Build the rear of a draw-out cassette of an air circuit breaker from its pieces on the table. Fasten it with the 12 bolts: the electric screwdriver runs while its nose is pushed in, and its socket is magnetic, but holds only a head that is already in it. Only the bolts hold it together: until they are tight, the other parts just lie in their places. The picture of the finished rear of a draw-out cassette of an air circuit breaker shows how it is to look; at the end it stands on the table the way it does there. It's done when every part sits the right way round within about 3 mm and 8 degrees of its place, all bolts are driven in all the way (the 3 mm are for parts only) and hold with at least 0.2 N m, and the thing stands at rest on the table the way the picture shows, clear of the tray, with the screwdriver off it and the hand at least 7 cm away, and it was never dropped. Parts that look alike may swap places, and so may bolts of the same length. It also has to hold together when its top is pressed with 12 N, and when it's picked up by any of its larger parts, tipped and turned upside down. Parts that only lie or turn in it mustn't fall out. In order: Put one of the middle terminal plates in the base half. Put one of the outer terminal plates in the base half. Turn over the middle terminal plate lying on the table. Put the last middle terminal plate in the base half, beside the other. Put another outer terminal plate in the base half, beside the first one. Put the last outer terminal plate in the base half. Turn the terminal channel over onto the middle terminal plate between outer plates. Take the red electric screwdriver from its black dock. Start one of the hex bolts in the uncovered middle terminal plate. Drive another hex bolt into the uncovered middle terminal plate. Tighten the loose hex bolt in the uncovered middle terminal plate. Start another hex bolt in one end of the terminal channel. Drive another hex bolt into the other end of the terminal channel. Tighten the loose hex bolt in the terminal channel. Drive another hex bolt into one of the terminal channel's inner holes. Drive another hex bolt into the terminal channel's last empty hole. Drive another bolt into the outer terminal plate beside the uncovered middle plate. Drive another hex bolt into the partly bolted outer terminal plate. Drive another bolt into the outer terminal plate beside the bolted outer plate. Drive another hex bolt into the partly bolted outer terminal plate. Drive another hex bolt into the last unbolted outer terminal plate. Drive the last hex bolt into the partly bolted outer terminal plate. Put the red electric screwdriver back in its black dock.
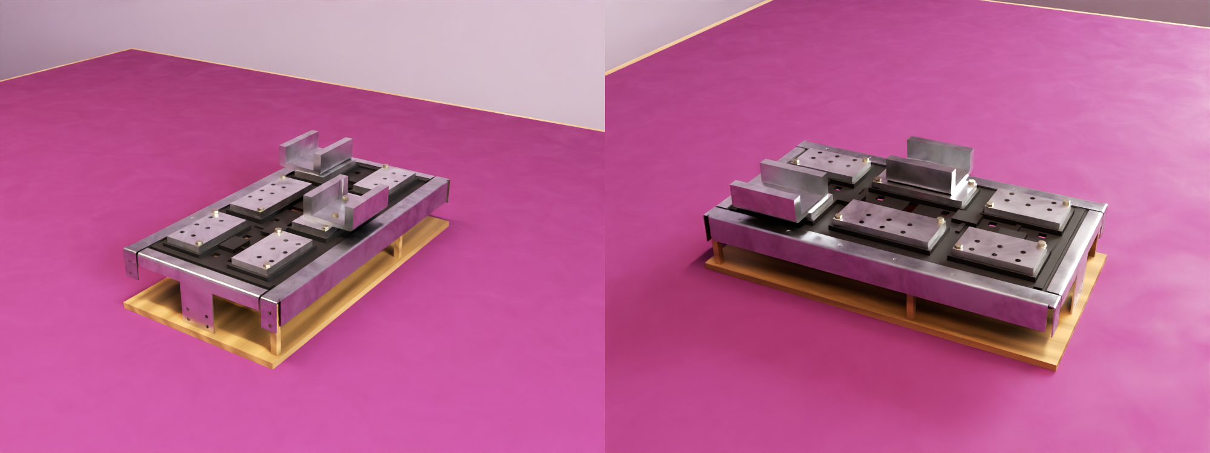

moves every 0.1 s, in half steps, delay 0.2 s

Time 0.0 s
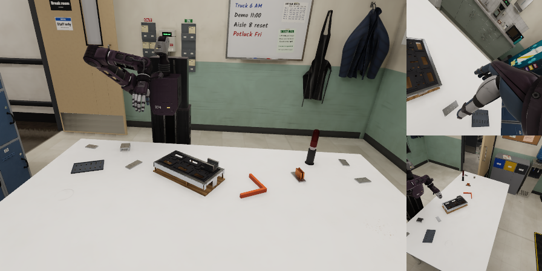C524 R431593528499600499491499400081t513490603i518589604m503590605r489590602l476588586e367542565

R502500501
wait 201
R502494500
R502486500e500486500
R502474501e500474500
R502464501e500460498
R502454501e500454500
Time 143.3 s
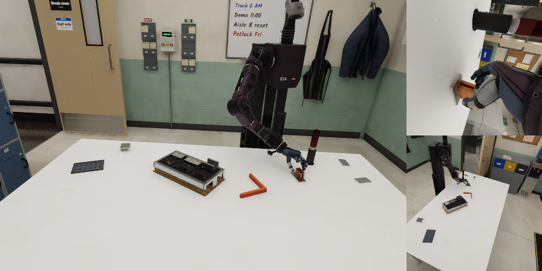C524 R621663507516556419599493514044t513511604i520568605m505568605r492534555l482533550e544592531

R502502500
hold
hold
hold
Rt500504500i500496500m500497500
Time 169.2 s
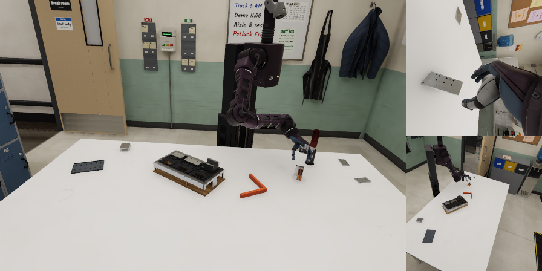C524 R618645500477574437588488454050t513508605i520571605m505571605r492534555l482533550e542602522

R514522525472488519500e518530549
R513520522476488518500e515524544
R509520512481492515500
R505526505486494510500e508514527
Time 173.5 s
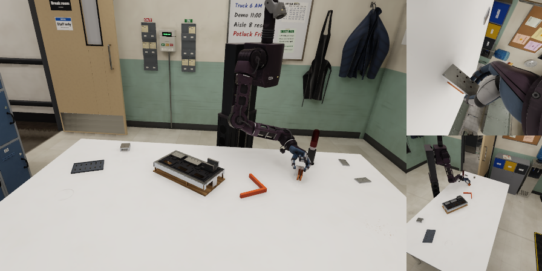C524 R619657500470546416594498466032t512518604i520563605m505563605r492534554l482533549e546614544

Rr500500498
Rt502520495r500500498l500500498
Ri499490498r500500498l500500498
Rm500492497r500500498
Rr500501498l500501499
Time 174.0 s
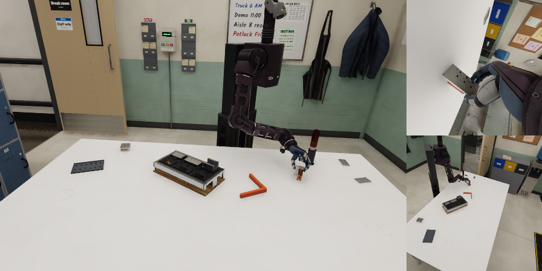C524 R619657500470546416594498466031t513518604i520562605m505562605r492534550l482533545e546614544

Rl500501499
Rm500492498
R500498502501500498500r499501499l500501499
R500498500503500497500
R499496496507500496500
R496494493513500495500r500501499
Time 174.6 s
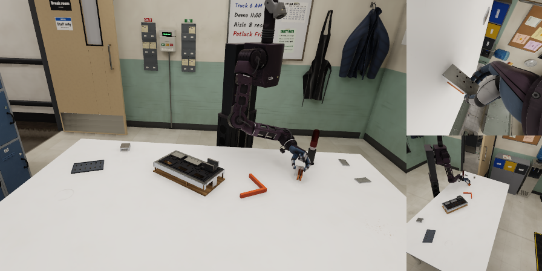C524 R619657500471547417594498466031t513519604i520562605m505562605r492535547l482534543e546614544

R495494489519500493500
R495494487526500490500r500501500
R494494485530500487500
R494496483532500486500
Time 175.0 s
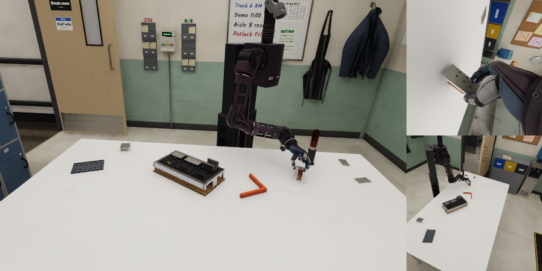C524 R618657498473557422594498465031t513519604i520562605m505562605r492536547l482535543e543613542

R491498481534500486500
R491498480534500486500
R491500480534500486500
R491502480534500486500
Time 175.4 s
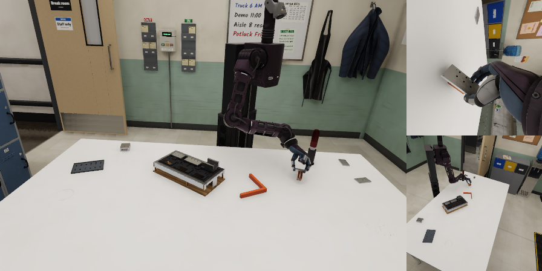C524 R617657495479575437594497465031t513519604i520562605m505562605r491536547l482535543e539609537

R491504480536500485500t501520495
R491504481536500485500
R491506481534500486500
R493508481534500486500t501520494
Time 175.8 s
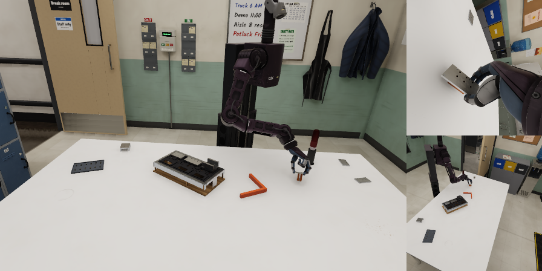C524 R615658491487590457593496464031t513519604i520562605m505562605r491536547l482535543e534604530

R494508483534500486500
R492510483534500488500
R493508487528500489500
R496506491522500491500m500491497
